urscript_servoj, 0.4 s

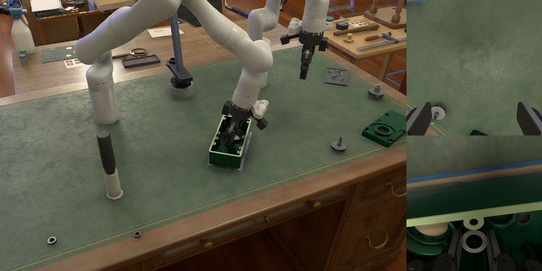R joints 30 55 -30 77 26 69 159, 422 18 54, -14 -18 -97, 69 -72 4, 27. L joints -7 9 -11 114 2 58 127, 383 313 225, -1 0 -100, -74 67 1, 85. Camera 1319 -482 829, -73 32 -60, 40 91 0
servoj([0.5155, 0.9608, -0.5185, 1.3455, 0.4599, 1.1957, 2.7819]) # right
rq_move(174) # right
servoj([-0.1171, 0.1564, -0.1879, 1.9843, 0.0300, 1.0149, 2.2182]) # left
rq_move(0) # left

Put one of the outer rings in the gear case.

servoj([0.5137, 0.9765, -0.5285, 1.3362, 0.4733, 1.1969, 2.8240]) # right
rq_move(252) # right
